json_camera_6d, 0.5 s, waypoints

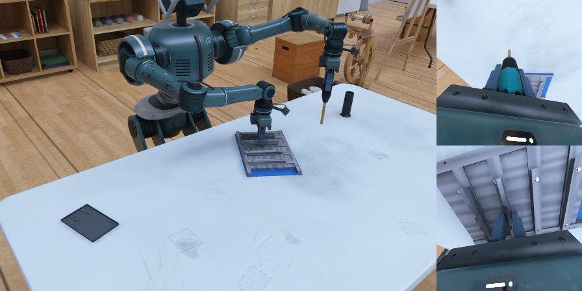R 166 -21 1584, -2 86 51, 10 50 -86, 15. L 421 -232 1565, -2 86 51, -12 50 -86, 34. Base. Camera 1575, 3 -86 -50
{"right": {"position": [0.166, -0.021, 1.584], "rotation": [0.995, -0.035, 0.098, 0.102, 0.505, -0.857], "gripper": 0.015}, "left": {"position": [0.421, -0.232, 1.565], "rotation": [0.992, 0.080, -0.097, -0.124, 0.502, -0.856], "gripper": 0.034}, "base": [0.000, 0.000, 0.000]}

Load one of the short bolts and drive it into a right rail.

{"right": {"position": [0.156, -0.042, 1.564], "rotation": [0.994, -0.037, 0.107, 0.111, 0.507, -0.855], "gripper": 0.015}, "left": {"position": [0.375, -0.233, 1.538], "rotation": [0.999, 0.032, -0.017, -0.031, 0.506, -0.862], "gripper": 0.000}, "base": [0.000, 0.000, 0.000]}
